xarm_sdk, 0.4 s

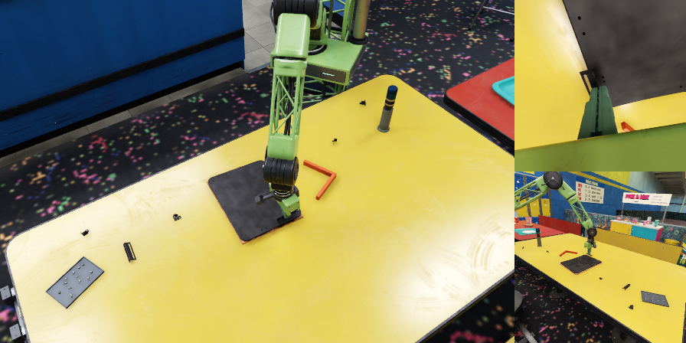R 892 230 789, -8 6 -99, -61 -79 0, 1. Base. Camera 1728 532 1971, -61 -29 -73, -41 91 -3
arm.set_servo_cartesian([891.8, 229.6, 788.9, -179.9, 5.8, -37.5])
arm.set_gripper_position(4)
base.move(0.0, 0.0, 0.0)

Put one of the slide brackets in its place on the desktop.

arm.set_servo_cartesian([891.1, 229.7, 779.3, -179.9, 5.8, -37.5])
arm.set_gripper_position(1)
base.move(0.1, 0.0, 0.0)
